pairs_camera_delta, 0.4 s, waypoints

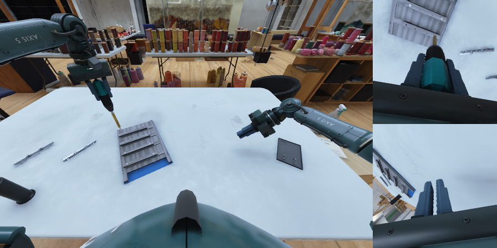R 248 49 568, -71 52 48, 68 69 25, 7. L -322 -111 484, 0 75 67, -82 38 -42, 33. Base. Head 0 42. Camera 491, 0 -74 -67

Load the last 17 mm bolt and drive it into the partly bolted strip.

R: position x=+84 y=-2 z=+6 rotation rx=-22.0 ry=+31.7 rz=+8.6 grip=+1 | L: position x=-8 y=+13 z=+16 rotation rx=+0.1 ry=-0.1 rz=+0.1 grip=-33
